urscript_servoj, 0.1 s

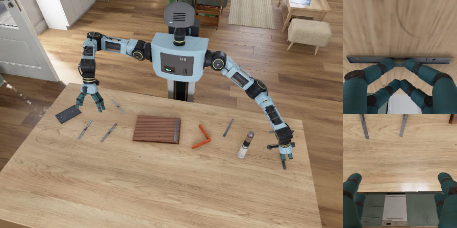R joints -4 98 18 115 90 -74 -62, 485 -393 286, 47 0 -88, 0 100 0, 112, tips 19 -66 131, 19 66 131, -19 66 131, -19 -66 131. L joints 15 62 -6 60 38 -79 -14, 387 711 25, -5 40 -91, -99 -12 0, 13, tips 18 14 130, 19 -15 130, -19 -5 130, -19 6 130. Torso joints 656. Base. Camera 1146 208 1166, -62 -15 -77, -22 97 -1
servoj([-0.0746, 1.7092, 0.3088, 1.9991, 1.5762, -1.2841, -1.0843]) # right
rq_move(0) # right
set_thumb([0.019, -0.066, 0.131]) # right
set_index([0.019, 0.066, 0.131]) # right
set_middle([-0.019, 0.066, 0.131]) # right
set_ring([-0.019, -0.066, 0.131]) # right
servoj([0.2624, 1.0809, -0.1014, 1.0413, 0.6604, -1.3754, -0.2426]) # left
rq_move(224) # left
set_thumb([0.018, 0.014, 0.130]) # left
set_index([0.019, -0.015, 0.130]) # left
set_middle([-0.019, -0.005, 0.130]) # left
set_ring([-0.019, 0.006, 0.130]) # left
set_torso([0.656])
set_base([0.000, 0.000, 0.0000])

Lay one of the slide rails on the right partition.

servoj([-0.0738, 1.7082, 0.3086, 1.9994, 1.5756, -1.2848, -1.0844]) # right
servoj([0.2516, 1.1047, -0.0845, 1.0738, 0.6764, -1.4060, -0.2410]) # left
rq_move(255) # left
set_thumb([0.018, 0.009, 0.128]) # left
set_index([0.019, -0.006, 0.127]) # left
set_middle([-0.019, 0.002, 0.127]) # left
set_ring([-0.019, -0.002, 0.126]) # left
